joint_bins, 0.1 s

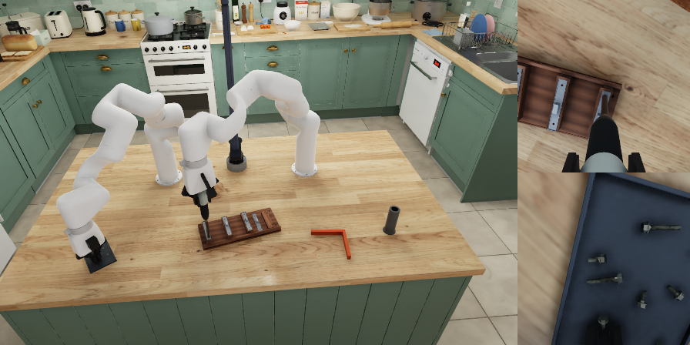R joints 15 35 -39 113 34 43 88, 554 -525 31, 2 1 -100, -73 68 0, 8. L joints 54 33 -13 70 7 78 70, 505 -112 238, 0 1 -100, 48 -87 -1, 34. Camera 1444 44 1028, -80 4 -60, 7 100 -3

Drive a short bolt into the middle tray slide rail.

128 128 128 128 128 128 128 26 128 128 128 128 128 128 128 0
